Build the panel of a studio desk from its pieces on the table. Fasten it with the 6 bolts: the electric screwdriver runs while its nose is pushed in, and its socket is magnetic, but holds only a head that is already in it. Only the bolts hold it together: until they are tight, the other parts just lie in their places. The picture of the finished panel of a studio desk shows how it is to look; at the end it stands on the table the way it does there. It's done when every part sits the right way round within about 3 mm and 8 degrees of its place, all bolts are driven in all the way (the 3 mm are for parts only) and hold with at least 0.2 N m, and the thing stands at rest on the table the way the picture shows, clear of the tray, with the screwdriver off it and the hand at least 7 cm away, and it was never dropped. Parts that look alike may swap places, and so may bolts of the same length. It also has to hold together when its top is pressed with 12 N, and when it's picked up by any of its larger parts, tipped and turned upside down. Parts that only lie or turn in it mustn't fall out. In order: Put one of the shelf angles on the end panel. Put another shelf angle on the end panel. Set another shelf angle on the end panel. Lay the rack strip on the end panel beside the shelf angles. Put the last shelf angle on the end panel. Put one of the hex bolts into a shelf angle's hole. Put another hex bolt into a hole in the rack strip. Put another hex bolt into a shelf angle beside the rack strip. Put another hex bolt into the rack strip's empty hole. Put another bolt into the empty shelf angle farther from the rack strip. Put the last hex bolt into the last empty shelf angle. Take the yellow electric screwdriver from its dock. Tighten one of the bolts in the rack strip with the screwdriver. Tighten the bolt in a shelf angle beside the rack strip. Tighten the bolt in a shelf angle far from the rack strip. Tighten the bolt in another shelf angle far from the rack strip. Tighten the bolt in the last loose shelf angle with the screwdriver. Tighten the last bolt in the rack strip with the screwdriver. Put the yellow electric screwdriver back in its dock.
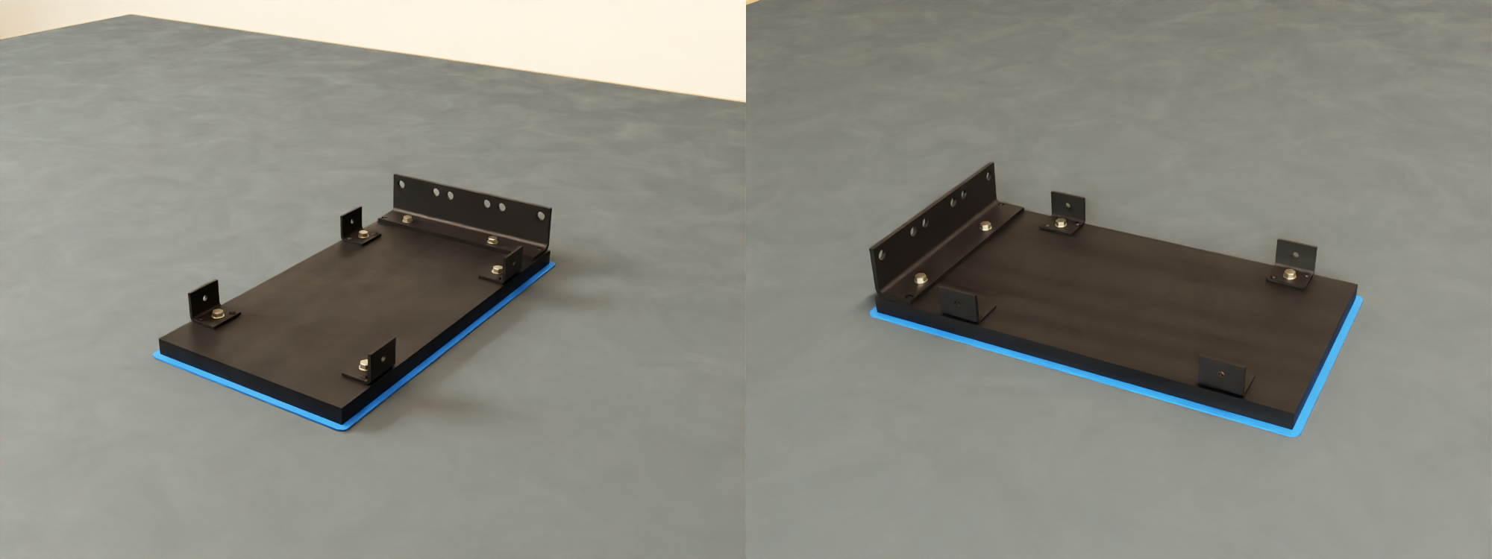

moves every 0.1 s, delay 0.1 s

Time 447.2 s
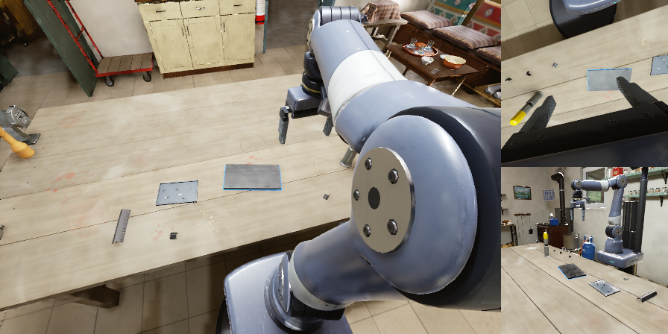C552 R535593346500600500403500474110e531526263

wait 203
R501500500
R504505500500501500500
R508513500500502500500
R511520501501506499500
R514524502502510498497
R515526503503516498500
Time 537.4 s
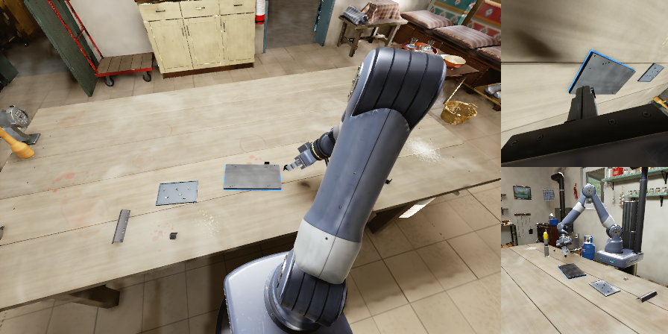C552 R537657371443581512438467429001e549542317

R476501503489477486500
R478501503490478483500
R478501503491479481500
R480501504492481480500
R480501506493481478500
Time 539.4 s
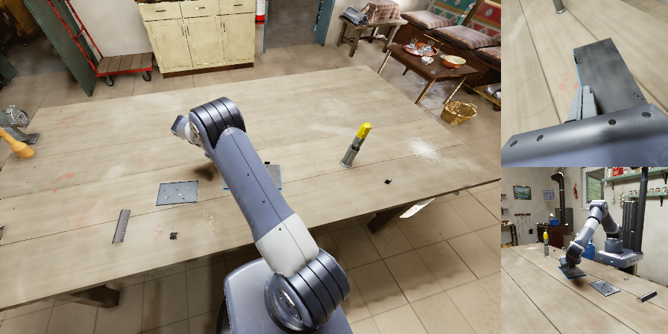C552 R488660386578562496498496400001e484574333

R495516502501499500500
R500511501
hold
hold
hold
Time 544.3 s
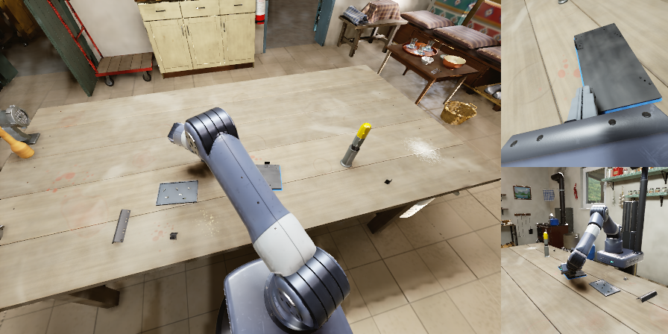C552 R484667387579562499500498400001e480580334

R502500499
R501501499
R501502499
R501502499
hold
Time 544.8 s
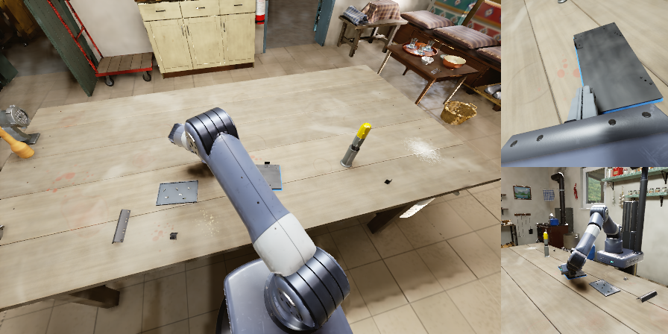C552 R485667387579562499500498400001e480580334

R500500499
R501500499
hold
hold
R501500499
hold
hold
R502501499
hold
R502502499
R502503499
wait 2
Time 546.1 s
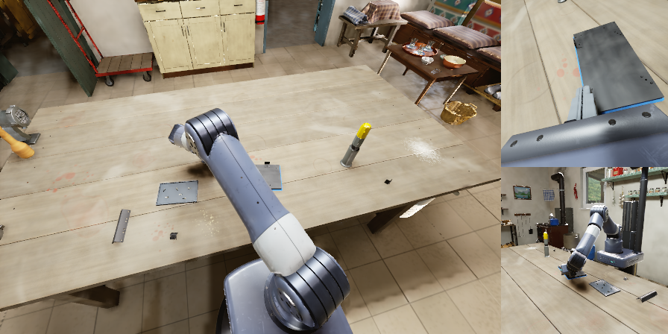C552 R485668387579561499500498400001e480581334

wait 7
R502502499
R502501499500500501514
R502501499500500501509
R501500499500500500500
hold
hold
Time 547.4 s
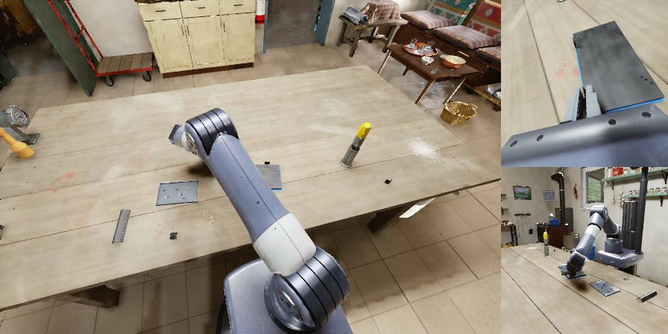C552 R485668387579562499500497400009e480581334

R502496500
R502493500
R501488500
R501486499
R501487499
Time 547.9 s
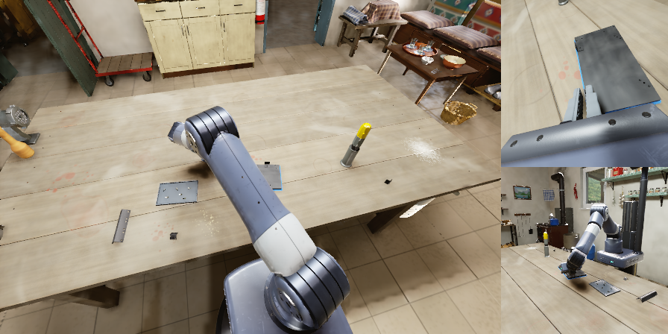C552 R485665387579562499500497400009e481579334

R501490500
hold
hold
R502499499
hold
hold
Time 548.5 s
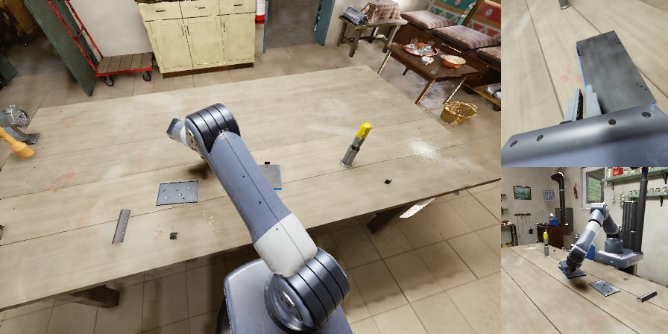C552 R485662387579562499500497400009e482577333

hold
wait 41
R506496497500501500500
R513492494499502500505
R524493491497503500500
R532498488497505500504
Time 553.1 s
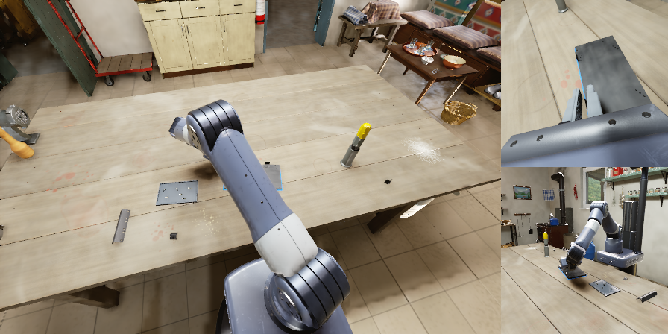C552 R489660386579562496498496400014e483575333

R538499486498508503500
R542498485499510506507
R543498486502513510500
R543499486505515514509
R541500486507517515500
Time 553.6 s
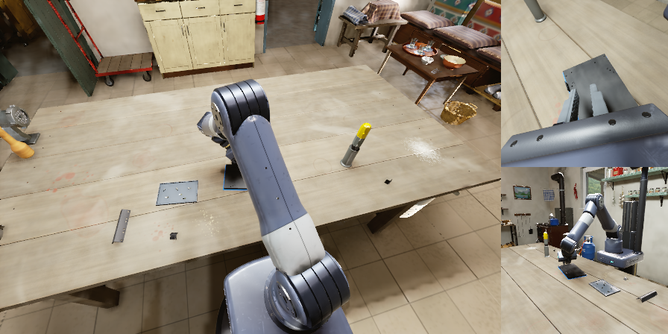C552 R508660379571568483483494402023e497563333

R539500486509519516508
R537500488511521515500
R536500488512522514508
R536499489512523513500
R537498489513524512507
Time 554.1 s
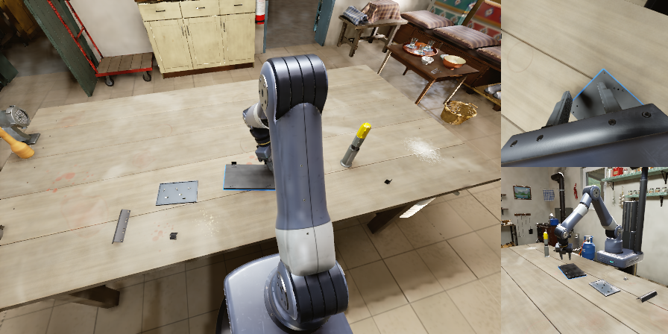C552 R531660372537590477445502416047e518549327

R535498490514524510500
R534497491514524509507
R534498492513524508500
R535499492514525507508
R537499492514526506500
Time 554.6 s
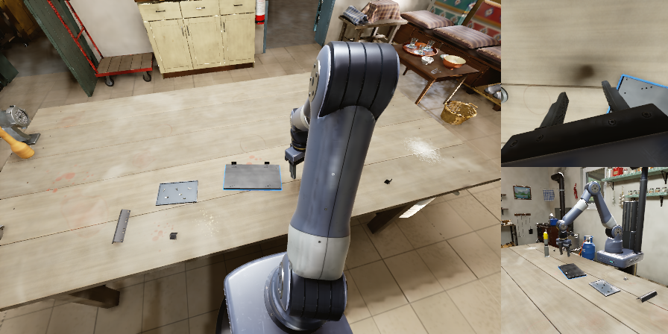C552 R548660368514598489415506447061e536540317

R538498492514526505507
R536497492514525504500
R535495492514526503506
R535495492513525502500
R533497492511522501504
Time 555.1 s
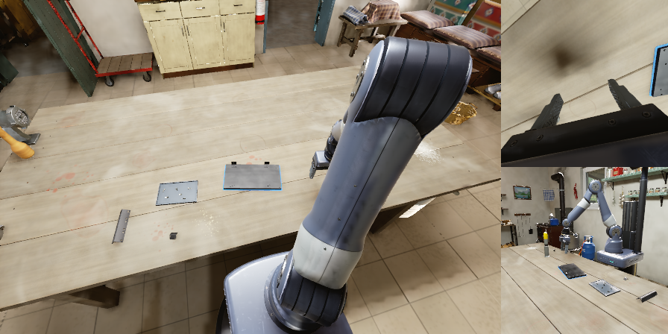C552 R571658363504599514400504501082e546535306

R532499493510520500500
R533500493509518499500
R532500492506516499500
R531499492505514499503
R529498492504511499500
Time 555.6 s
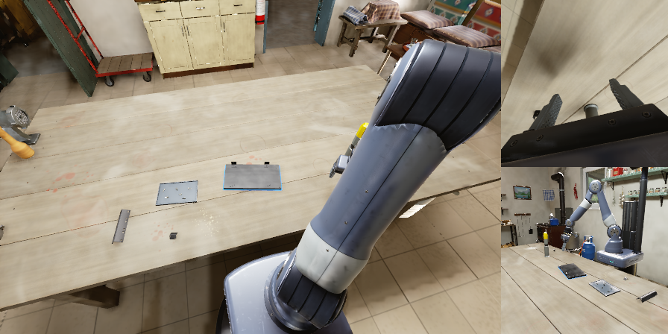C552 R587658360510596527406501534086e552535301

R528498492503509499500
R524498493502507499500
R519499494501505499500
R511500497501503499500
R504500499
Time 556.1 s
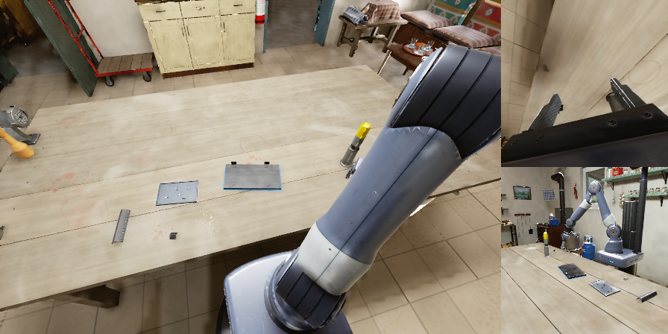C552 R601657356516594530413500549089e557535299

hold
hold
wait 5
B500492500
B500478500
B499463500
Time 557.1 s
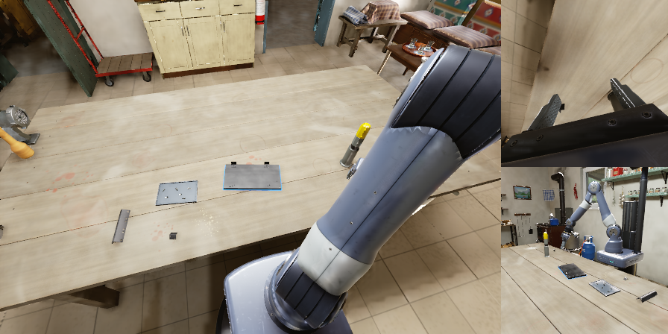C552 R602657356517594530413500549089e559535299

B499453499
B499447499
B500448500
B500455500
B500465500
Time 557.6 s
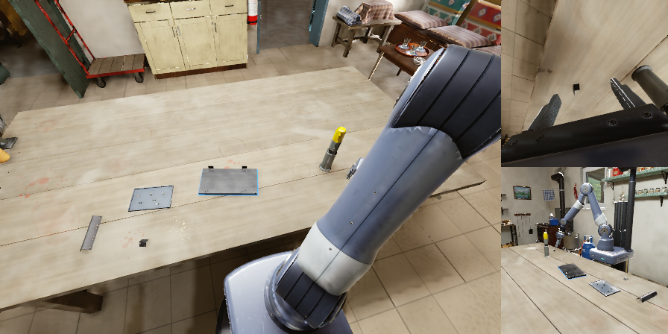C552 R601657356517594530413500549089e560535300

B500481500
hold
hold
hold
hold
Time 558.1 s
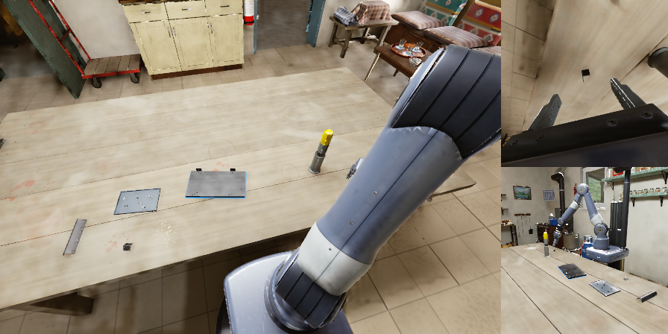C552 R601657356517594530413500549089e558535299

hold
hold
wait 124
R500500500500501500496
R500500501500505502500
R499501502500509505491
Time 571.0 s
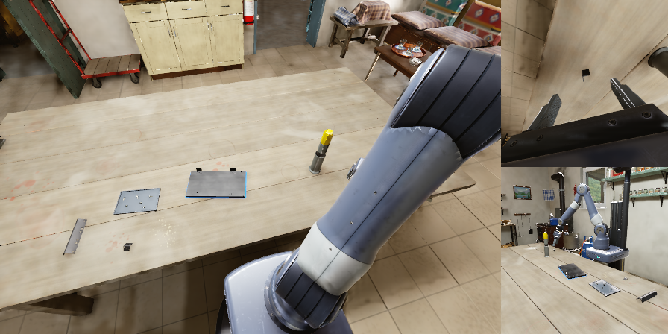C552 R602657356517594530413500550087e558535299

R498501502501515507500
R498500502501520508491
R498500502500522509500
R498501501499524510490
R499501501499526510500
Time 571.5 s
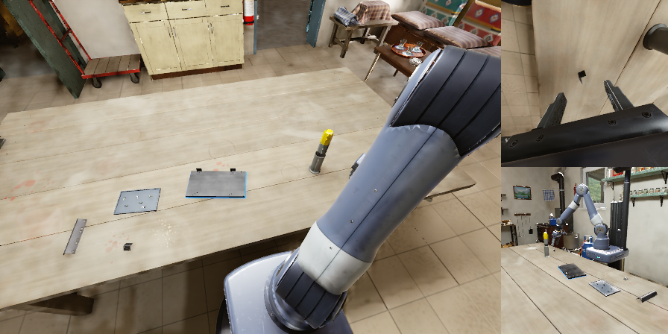C552 R601658357513596526433489573069e558536301

R499501500499527509490
R499501500498527508500
R498501501498526508491
R498501502498526508500
R499501502497527507490
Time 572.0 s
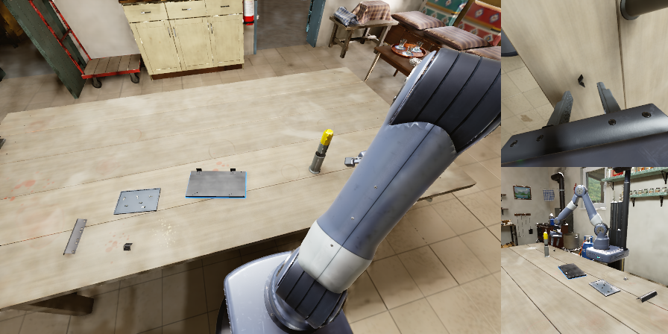C552 R600658358508598518479484597042e560538303

R499501501496527506500
R499501500496526505490
R499501500496526504500
R499501500496525504494
R499501500496522503500
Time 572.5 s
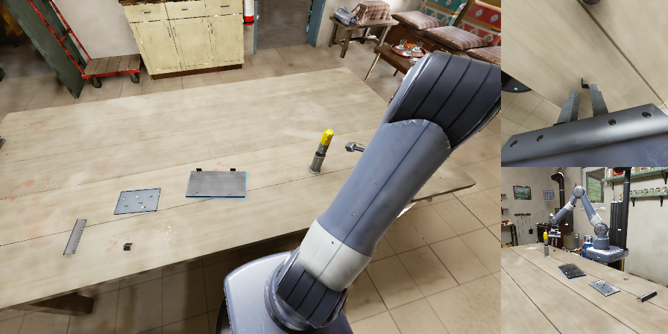C552 R600659358504600508530492595023e561540307

R499501500497518502496
R499502500497515502500
R499504499497512502500
R499509499
R499513500500502500500
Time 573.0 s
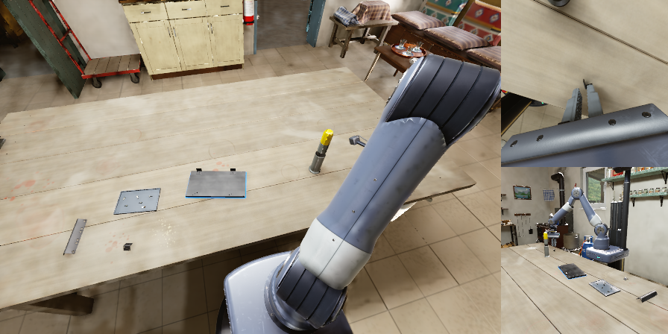C552 R599661358500600500560500580013e563542310

R499509500
hold
R499500499
hold
hold
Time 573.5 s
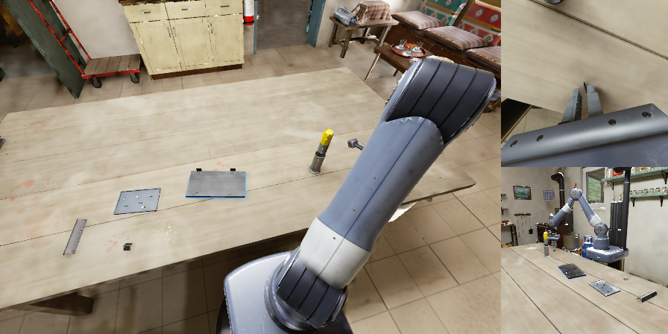C552 R599664358500600500562500579013e564544312

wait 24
R500504500
R500510500
R500512500
R500512499
R500511499
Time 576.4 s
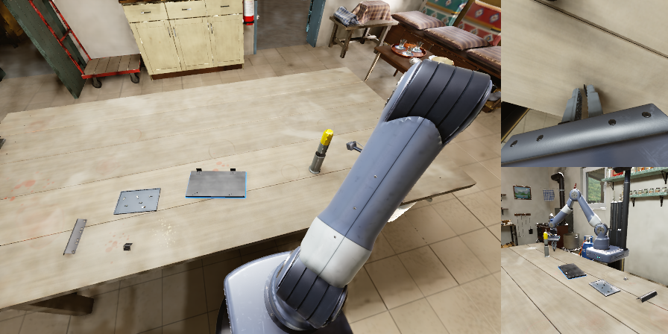C552 R599668358500600500562500579013e565546314

R501510500
R500507500
R499504500
R499502499
R500501500
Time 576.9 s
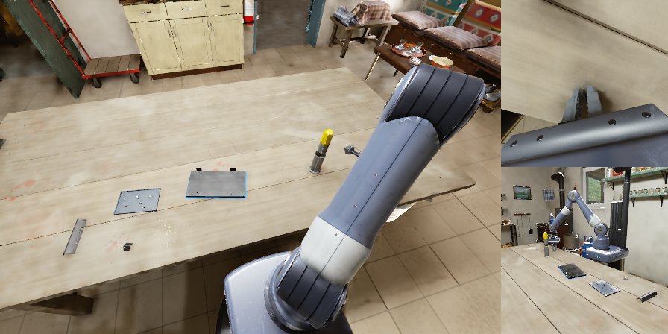C552 R599673358500600500562500579013e567548316

R500501500
hold
hold
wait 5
R500499499500500500487
hold
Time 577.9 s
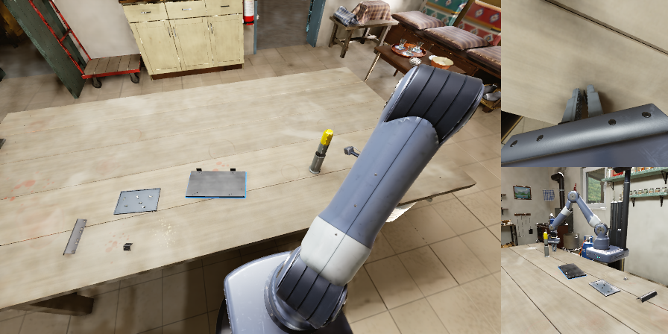C552 R599673358500600500562500579013e567548316

hold
hold
hold
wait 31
R500494500
R500486499
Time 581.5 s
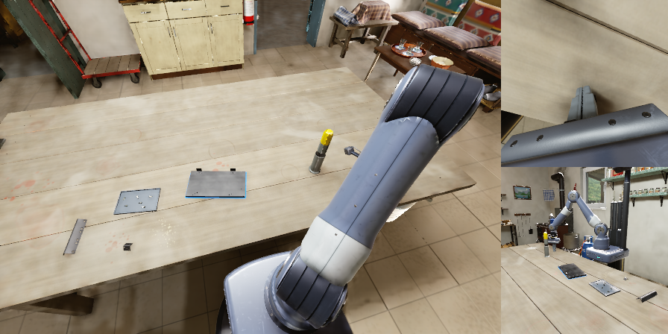C552 R599673358500600500562500579001e567548316

R498476499
R494468498
R491461498500499500500
R490456498
R484455496500498500500
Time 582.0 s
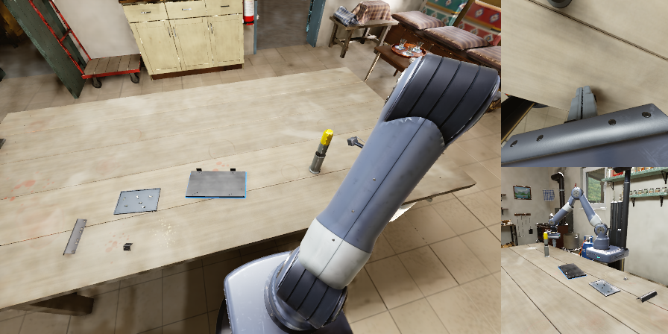C552 R597659358500600500561500579001e561541309

R475460493500497500500
R464468491500497500500
R456479490499497500500
R451488490499497501500
R450494490500497501500
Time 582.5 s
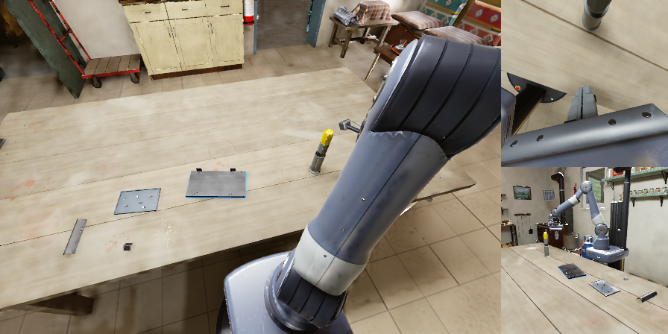C552 R581640354501600500557499582001e547531295

R450501490500497501500
R451508490500497500500
R454518490500497500500
R459528491500497501500
R469538494500498501500
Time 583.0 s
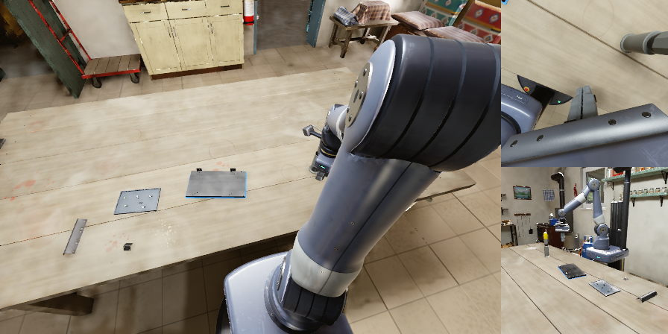C552 R555642348501600500552499585001e537528287

R482543498500498501500
R490541499
R493533499
R494528498
R496525497
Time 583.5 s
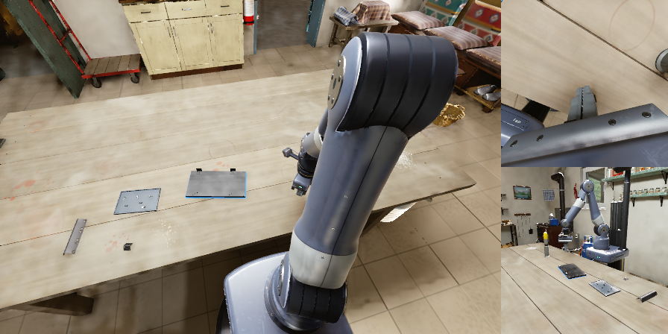C552 R544663346500600500550500587001e537533302

R498521497
R499516499
R500509500
R500503500500499500500
hold
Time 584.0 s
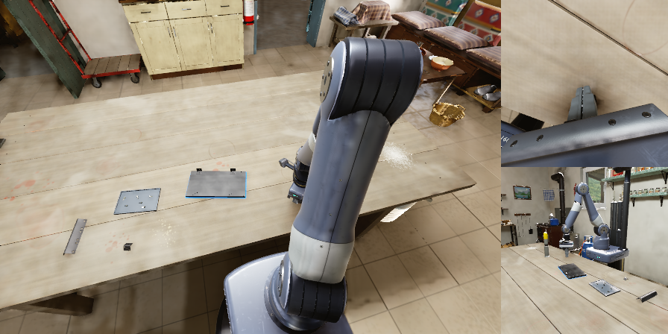C552 R543673346500600500550500587001e538537312

hold
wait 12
R501500499500500500514
R501500499500500500511
R500500500
hold
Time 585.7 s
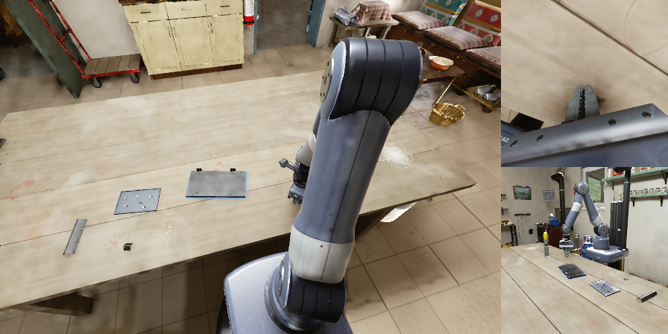C552 R543673346500600500549500587010e538537312

R500500500
R500498500
R500494500
R501489500
R501486499
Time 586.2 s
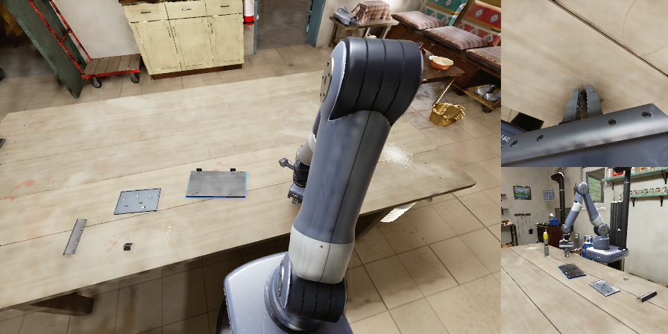C552 R543672346500600500549500587012e538537311

R500486499
R500488500
R500493500
hold
hold
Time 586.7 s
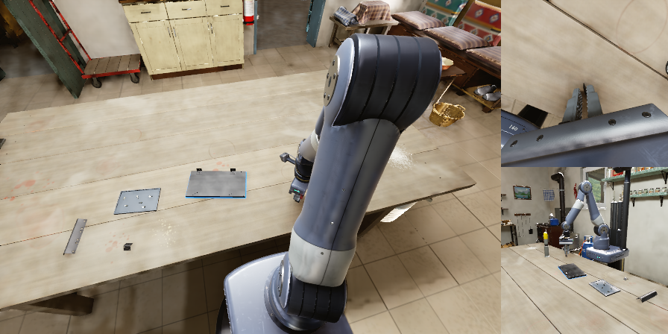C552 R543666346500600500549500587012e537534305

R500500500
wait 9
R500499500
R498496501500500499500
R495492502498499498500
R492493503491498493500
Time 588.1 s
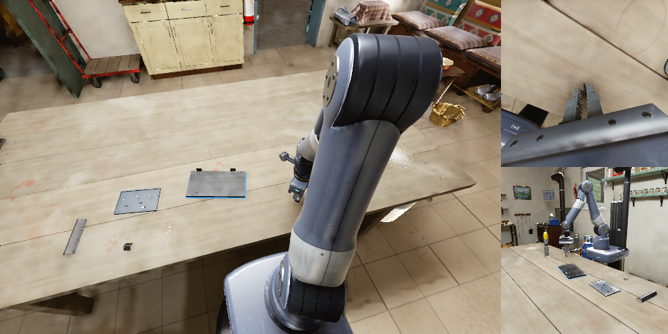C552 R543665346501600499549500587012e536533304

R492496504486499487504
R493497503484499482500
R494496502486499479497
R494496503489499476500
R495497504492499476500
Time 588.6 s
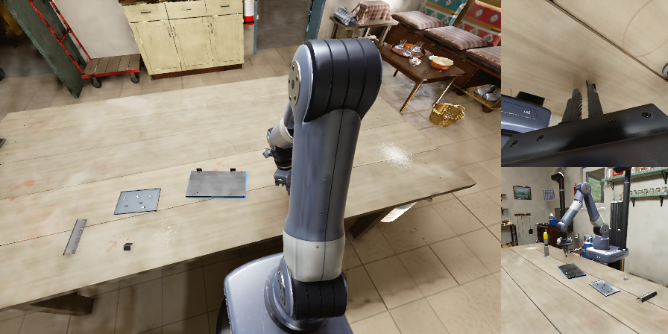C552 R539662348531592476548507587013e528538313

R496499503495499481500
R498501501497498487500
R503506498499499493500
R507511497
R505508497
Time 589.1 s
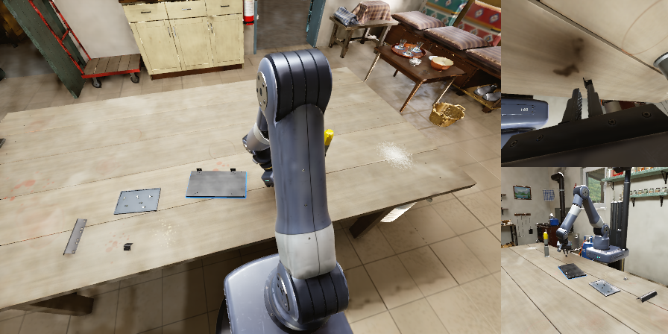C552 R538663349555579471548499588013e517545322

R502503498
hold
hold
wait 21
R502501499
R505505497
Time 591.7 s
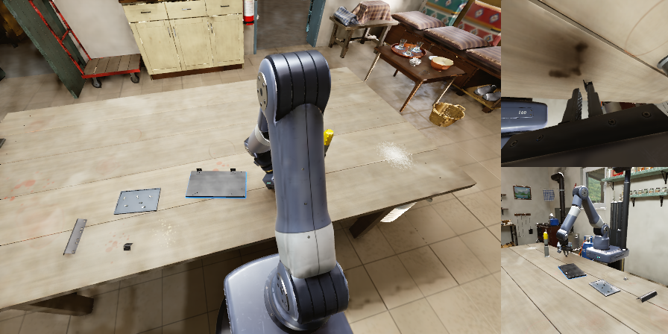C552 R539665348554579471548500588013e518546323

R508509495
R508509496
R507509497
R506508497
R505507497
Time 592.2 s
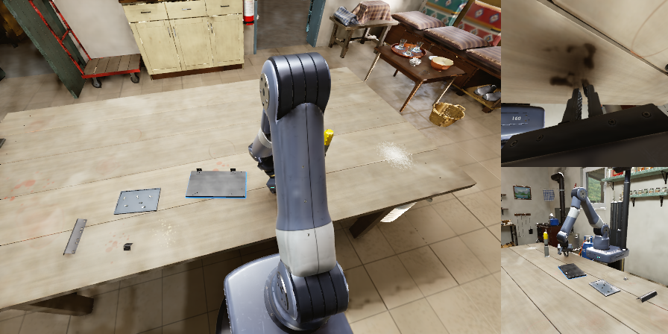C552 R542669347554579471548500588013e519548326

R504505498
R503503499
R502501499
hold
R500500499
hold
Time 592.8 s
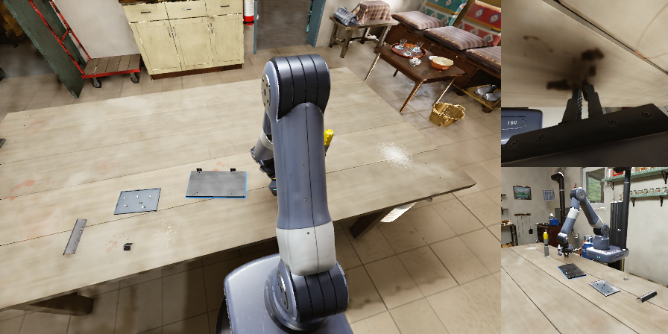C552 R544672346554579471548500588013e519549328

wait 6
R501500500500500500488
hold
hold
R500499499
hold
